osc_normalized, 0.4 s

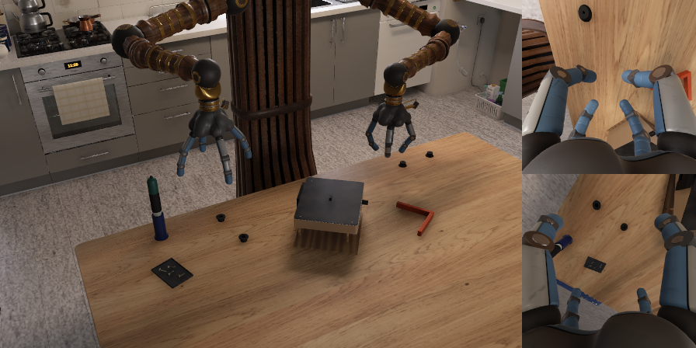R 608 -544 1059, 0 0 -100, 100 0 0, 195, tips 0 -110 179, 109 0 179, 0 109 179, -109 0 179. L 567 149 910, 0 0 -100, 67 75 0, 71, tips 0 45 179, 44 0 179, 0 -45 179, -45 0 179. Base. Camera 1919 -975 1832, -78 35 -51, 43 90 -4

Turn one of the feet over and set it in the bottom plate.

[0.000, 0.000, 0.000, 0.000, 0.000, 0.000, -1.00, 0.000, 0.000, 0.000, 0.000, 0.000, 0.000, 0.000, 0.000, 0.000, 0.000, 0.000, 0.000, -0.193, 0.414, -0.054, -0.010, 0.000, 0.454, 0.43, 0.000, -0.040, 0.000, -0.036, 0.000, 0.000, 0.000, 0.034, 0.000, 0.034, 0.000, 0.000, 0.000, 0.000, 0.000]
